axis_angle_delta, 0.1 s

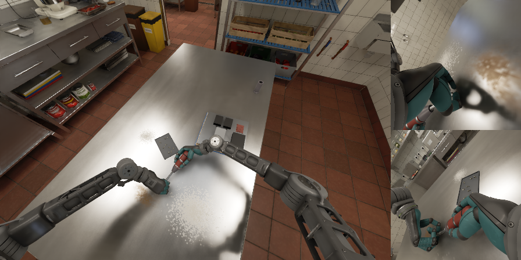R 433 87 812, -75 59 -30, 66 65 -37, 27, tips 14 26 124, 23 67 125, 6 68 126, -11 43 56. L 338 164 760, 25 -24 -94, 66 76 -2, 2, tips 18 -34 106, 18 -60 107, 7 -43 74, -10 -40 65. Base. Head 1 58. Camera 228 1 1478, 52 1 -85, 1 -100 0

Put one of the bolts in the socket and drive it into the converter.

right position: 1.4 -1.5 2.5; rotation: -0.68 -0.70 -0.23 2.2; gripper: 1.2; thumb: 0.4 3.1 -1.1; index: -0.2 -1.7 -0.6; middle: 0.0 -1.5 -0.5
left position: 0.1 0.0 0.0; gripper: 0.0; thumb: 0.1 -0.5 -0.2; index: 0.1 0.5 -0.1; middle: 0.0 0.0 -0.3; ring: 0.0 0.0 -0.3
base: 0.0 0.0 0.0
head: 0.1 0.0
